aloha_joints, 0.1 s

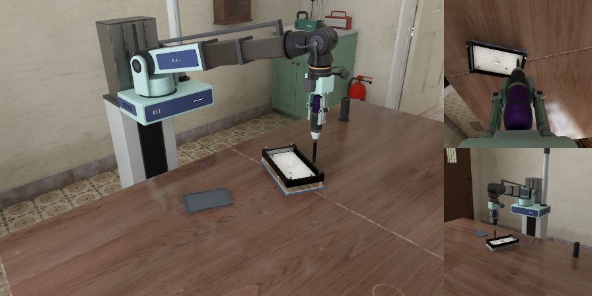R joints -14 100 135 135 0 -100 -66, 748 174 237, 0 0 -100, 99 -17 0, 32. Torso joints 605. Base. Camera 1396 -670 658, -72 53 -44, 61 79 -5
[-0.243, 1.750, 0.135, 0.135, -0.001, -1.748, -1.158, 0.34, 0.605, 0.000, 0.000, 0.000]

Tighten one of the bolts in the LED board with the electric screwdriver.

[-0.240, 1.739, 0.134, 0.134, 0.000, -1.738, -1.161, 0.24, 0.605, 0.000, 0.000, 0.000]
